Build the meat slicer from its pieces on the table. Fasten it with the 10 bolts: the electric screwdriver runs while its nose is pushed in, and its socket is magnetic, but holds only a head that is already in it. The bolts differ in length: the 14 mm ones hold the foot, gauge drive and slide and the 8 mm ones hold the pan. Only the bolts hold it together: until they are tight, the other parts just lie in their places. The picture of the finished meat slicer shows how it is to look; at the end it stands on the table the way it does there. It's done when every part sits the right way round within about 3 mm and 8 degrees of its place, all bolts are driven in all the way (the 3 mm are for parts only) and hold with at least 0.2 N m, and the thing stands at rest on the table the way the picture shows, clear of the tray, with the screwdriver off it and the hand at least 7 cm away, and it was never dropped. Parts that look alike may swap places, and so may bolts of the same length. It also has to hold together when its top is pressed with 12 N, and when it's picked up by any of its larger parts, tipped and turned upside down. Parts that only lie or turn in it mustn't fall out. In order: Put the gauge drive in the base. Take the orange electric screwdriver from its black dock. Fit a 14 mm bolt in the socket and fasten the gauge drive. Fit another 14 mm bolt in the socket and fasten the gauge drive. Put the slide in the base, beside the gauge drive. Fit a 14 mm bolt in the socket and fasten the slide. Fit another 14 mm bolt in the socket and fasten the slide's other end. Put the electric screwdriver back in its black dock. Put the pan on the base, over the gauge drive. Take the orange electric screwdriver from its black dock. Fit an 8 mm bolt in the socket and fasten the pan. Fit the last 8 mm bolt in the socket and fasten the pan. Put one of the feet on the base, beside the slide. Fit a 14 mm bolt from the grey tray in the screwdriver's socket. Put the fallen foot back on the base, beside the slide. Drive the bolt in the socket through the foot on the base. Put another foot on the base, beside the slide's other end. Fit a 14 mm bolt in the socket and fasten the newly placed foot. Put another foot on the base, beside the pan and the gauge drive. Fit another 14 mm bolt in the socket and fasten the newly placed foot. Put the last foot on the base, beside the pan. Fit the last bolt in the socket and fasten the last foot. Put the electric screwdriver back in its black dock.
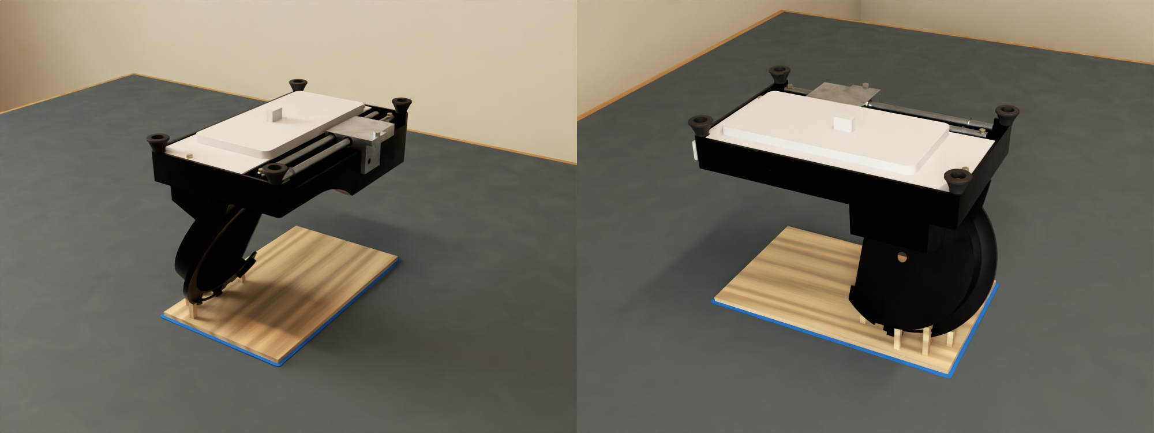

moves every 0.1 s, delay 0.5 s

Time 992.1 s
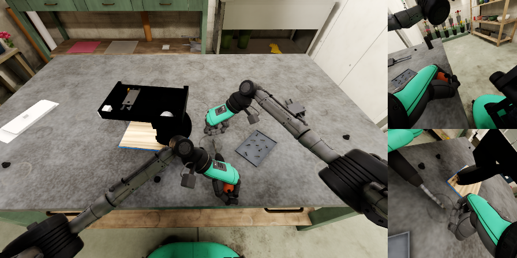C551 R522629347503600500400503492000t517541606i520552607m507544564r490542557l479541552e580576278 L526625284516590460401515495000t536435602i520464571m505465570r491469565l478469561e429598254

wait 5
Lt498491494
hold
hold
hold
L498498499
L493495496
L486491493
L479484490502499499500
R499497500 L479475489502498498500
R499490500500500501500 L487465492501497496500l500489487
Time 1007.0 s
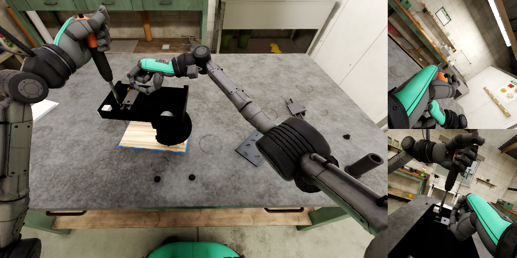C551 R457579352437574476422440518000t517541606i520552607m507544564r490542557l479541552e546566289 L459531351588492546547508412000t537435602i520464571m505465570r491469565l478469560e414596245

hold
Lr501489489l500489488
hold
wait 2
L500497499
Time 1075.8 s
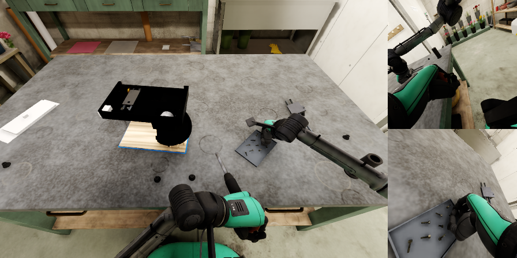C551 R570633342499600497529503596000t518541606i519553607m506545565r490542557l478541552e610575248 L536618264531594486406527477000t536435602i520464571m505465570r491469565l478469561e433605222

R450497509500543499500
R451498509500541499500 Lt498494497i503493484
R457501507500535499500
R469505504500525499500e454497520
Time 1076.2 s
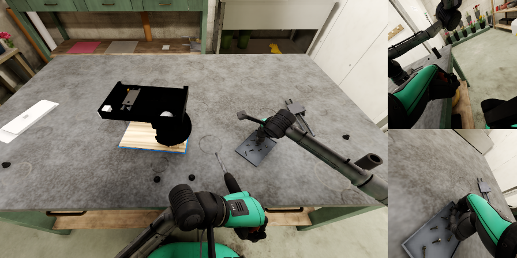C551 R563631343497600496549505587000t518541606i519553608m506545565r490542557l478541552e605579252 L536618264531594486406527477000t536435602i520464571m505465570r491469565l478469561e433605222

R483508502500514499500
R494508501500506500500
R498506500
R500503500t500501500i500498499 Lt497494496i502493484
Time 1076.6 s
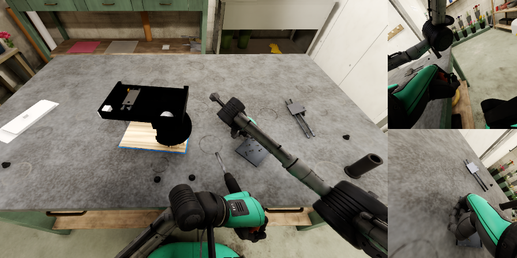C551 R543631346495600498589505544000t518541606i519553608m506545565r490542557l478541552e578588266 L536618264531594486406527477000t537435602i520464571m505465570r491469565l478469560e433605222

Rt500499500i500501500
hold
Rt500498500i500502500
Rt500498500i500502500
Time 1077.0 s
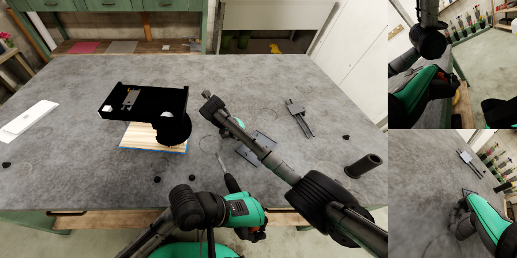C551 R537634348496600499596504526000t518541606i519553608m506545565r490542557l478541552e564588272 L536619264531594486406527477000t537435602i520464571m505465570r491469565l478469560e433605222

hold
R500499500i499502501 Li501492484
R500497500i499503502
R500493500500499500500
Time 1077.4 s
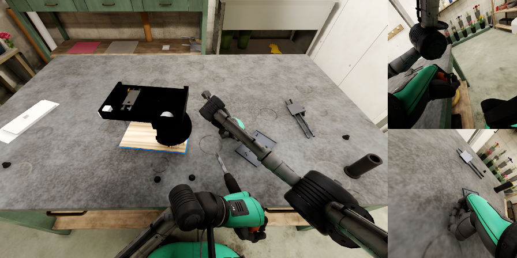C551 R537634348496600499596504526000t518540606i519553607m506545565r490542557l478541552e564588272 L536619264531594486406527477000t537435602i520464571m505465570r491469565l478469560e433605222

R501489500500496500500i500501500m500499503r500500502l500500502
R500487501500487500500m500498504 Lr501489490
R500488501500476500500m500500503r500498506l500498505
R499491502500464500500t500499500m500500502r500499505
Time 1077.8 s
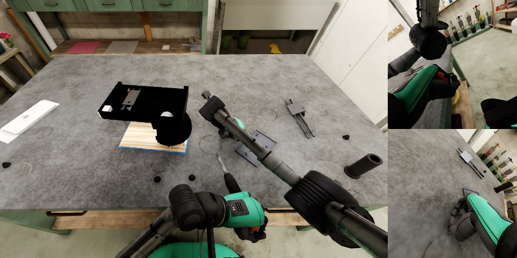C551 R537634348496600499596504527000t518538606i519556608m506545565r490542557l478541552e564588272 L536619264531594486406527477000t537435602i520464571m505465570r491469565l478469560e433605222

R499494503500454500500m500500502r500500504l500500503e542494490
R499495502500449500500m500500502r500500502l501500502 Lr500489489l500489488
R499495502500447501500m500500502r500500502 Lt497494496
R498496502500447501500m500500502
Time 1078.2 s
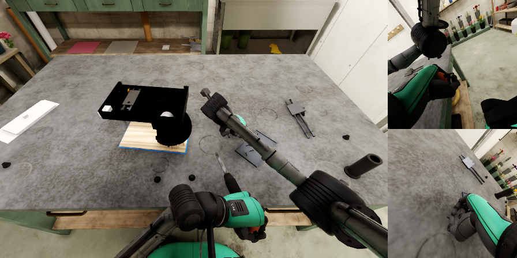C551 R537629348496600498589504545000t518538606i519557608m506543568r490541560l478540555e570588271 L536619264531594486407527477000t537435602i520464571m505465570r491469565l478469560e433605222

R499496502500447501500m500500502r500500501l500500501
R499497502500447501500m500500502
R499499503500447501500m500500502 Lr499490489
R499501503500448501500m500500502e513479509 Li502493484
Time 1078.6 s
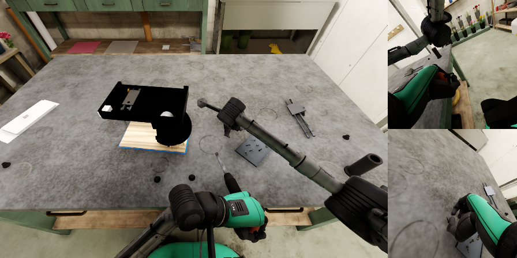C551 R536627349499600496546504589000t518537606i519557608m506544570r490541564l479539558e583585268 L536618264531594486407527477000t537435602i519464571m505465570r492469565l478469560e433605222

R500502504500451502500 Lt498494497
R500502504500452502500
R498503503500451501500 Ll499490488
R498504503500451501500
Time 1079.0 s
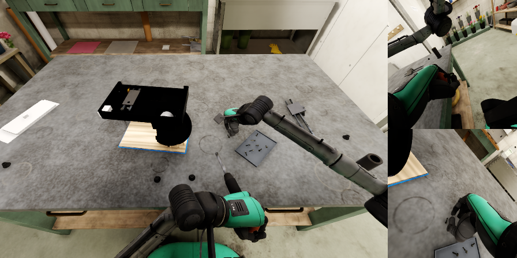C551 R536626349503600495469506595000t518537606i519557608m507543573r490541566l479539559e597578264 L536618264531594486407527477000t536434601i519464571m505465570r492469565l478469561e433605222

R498504503499452501500
R498503502500457501500
R498501501500469501500
R499500500500481500500
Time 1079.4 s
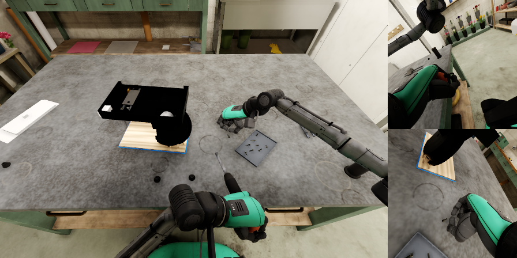C551 R536627351505600498413505549000t518537606i519557608m507543574r490541566l479539559e598572269 L536618264531594486406527477000t537435602i520464571m505465570r491469565l478469561e433605222

R500500500500491499500
hold
hold
hold
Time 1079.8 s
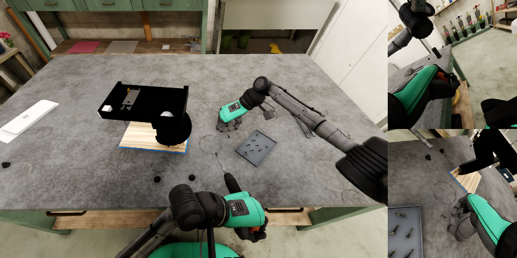C551 R535629352504600501401504485000t518537606i519557608m507543574r490541566l479539559e586569280 L536618264531594486406527477000t537435602i520464571m505465570r491469565l478469560e433605222

hold
hold
hold
hold
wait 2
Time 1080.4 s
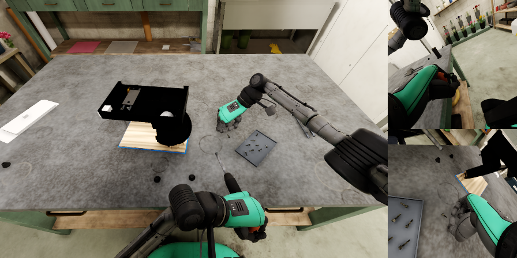C551 R535629352504600501404504473000t518537606i519557608m507543574r490541566l479539559e581568284 L536618264531594486406527477000t537435602i520464571m505465570r491469565l478469560e433605222

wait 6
L506499500
L515499500e511502507
L528499501t497493496e515502522
L541499501e521500532
L547502502r501489489
L548504501501499500500
L539505500
L527504499e519498509
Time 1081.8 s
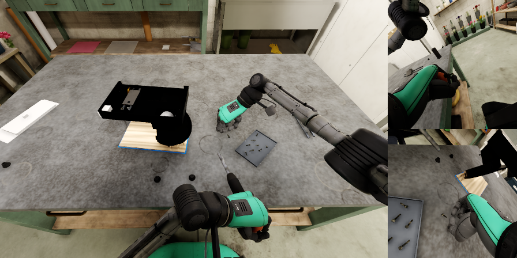C551 R535629352504600501404504473000t518537606i519557608m507543574r490541566l479539559e581568284 L540618264531594486406527477000t537435602i520464571m505465570r491469565l478469560e435605223

L514502500
L505500500
hold
hold
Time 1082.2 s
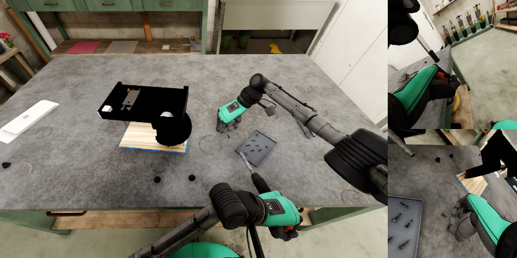C551 R535629352504600501404504473000t518537606i519557608m507543574r490541566l479539559e580568284 L558620264530594486406527477000t536435602i520464571m505465570r491469565l478469560e448605233

Lr499490489
Ll500489487
hold
hold
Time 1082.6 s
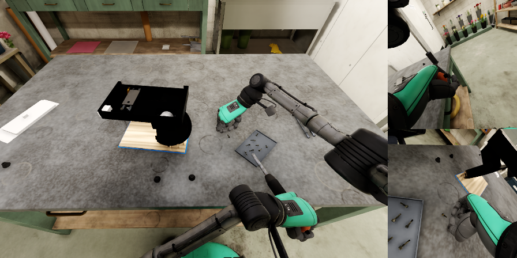C551 R535629352504600501404504473000t518537606i519557608m507543574r490541566l479539559e581568284 L566621264530594486407527477000t536435602i520464571m505465570r492469565l478469560e454604235

hold
hold
hold
hold
hold
hold
hold
hold
Ll499489488
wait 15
Lr501489489
hold
hold
hold
Li503493484
hold
Lt498493496
Lr499489489
Li502493484
hold
R499502499t500504500i500495500 L497499504499501503500e498498513
R499505499500499501500 L493500511496502506500e496495527
R499509500499498501500i501495500 L486503523492502510500e498490538
R499509500t500503501 L480505535488503515500e500482553
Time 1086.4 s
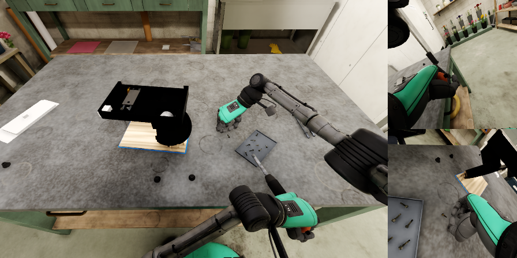C551 R535629352504600501404504473000t518537606i519557608m507543574r490541566l479539559e581568284 L566622264531594487407527477000t537435602i520464571m505465570r492469565l478469560e453604235

R500507500t500501499i500498498m500500499 L477506541485505518500e500473563
R500505500t501504498i501496497m500500497r500500497l500500497 L477506542485505518500e501466562
R500502500i501495497l501500497 L480506536489503514500e500468548
R500500500m500500497r500500497 L486506527494502509500e499476531
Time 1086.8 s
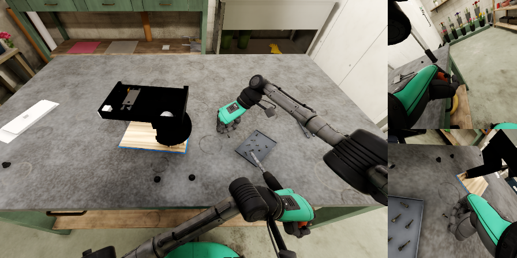C551 R535631352503600501404503473000t518540606i519553608m507543574r490541566l479539559e580568284 L564622267525595482405521477000t537435602i520464571m505465570r491469565l478469560e453603241

Rm500500497r500500497l501501498 L491505518498501504500i501493484e498485518
Rm500500497l500500498 L495504511500500502500e497491511
Rm500500497r500500497l500500498 L498503506
Rm500500497r500500497l500500498 Lt497493496
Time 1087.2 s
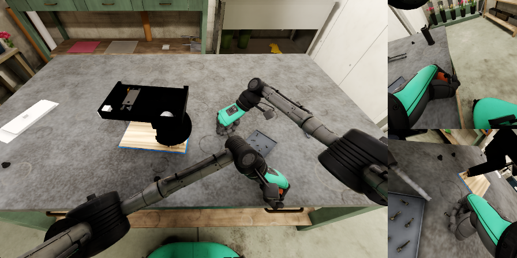C551 R534634352503600500404503472000t518541606i519552607m507543572r490541564l479539558e578569284 L554625283500592461402492482000t537435602i520464571m505465570r491469565l478469560e453593264

Rm500500497r500501498
Rm500501498r500501498l500501499
Rm500501498l500501499
Rr499501499l500501499
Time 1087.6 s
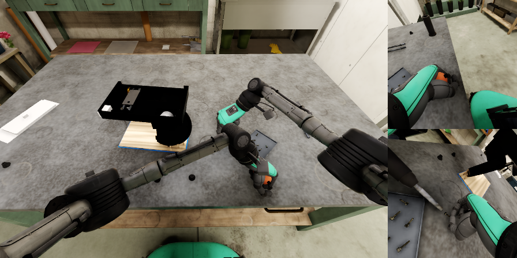C551 R534634352503600500404503472000t518541606i519551607m507543568r490541561l479540555e578568285 L550628290494590456402485483000t537435602i520464571m505465570r491469565l478469560e453585274

hold
hold
Ll499490487
Lm501490485
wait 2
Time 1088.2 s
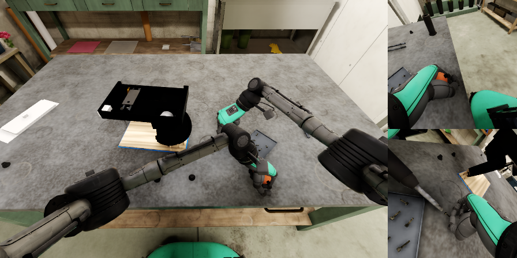C551 R535634352503600500404503472000t518541606i519551607m507544564r490542558l478541552e578568284 L550628290494590456403485483000t537435602i520464571m506465570r491469565l478469560e453585274

hold
hold
hold
hold
Li502493484
Ll500489488
R500501499 Lm500490484
hold
hold
R500501500
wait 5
Re496505498
hold
hold
Lt497494496
hold
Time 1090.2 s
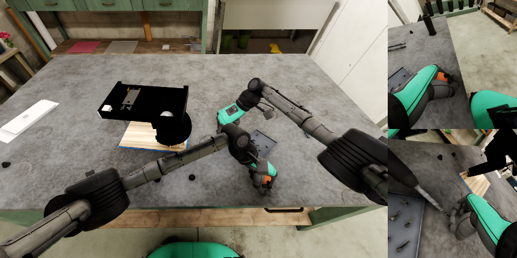C551 R534634352503600500404503472000t518541606i520551607m507544564r490542558l478541552e578569285 L550628290494590456403485483000t537435602i520464571m506465570r491469565l478469560e453585274

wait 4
Lm500490485
hold
hold
hold
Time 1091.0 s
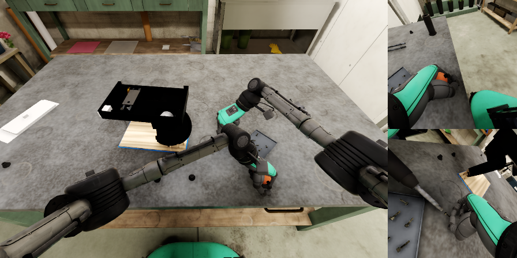C551 R534634352503600500404503472000t518541606i520551607m507544564r490542558l478541552e577570284 L550628290494590456403485483000t536435602i520464571m505465570r491469565l478469560e453585274

hold
Ll499490488
hold
Lt497494497
hold
Lr501489489
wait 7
Lr499490488
Ll500489488
hold
hold
hold
hold
hold
Lr500489489
L500499501
L500499502
L501500503
L500501503
L499500503m500491484
L499500503
L499499502
L500499501
hold
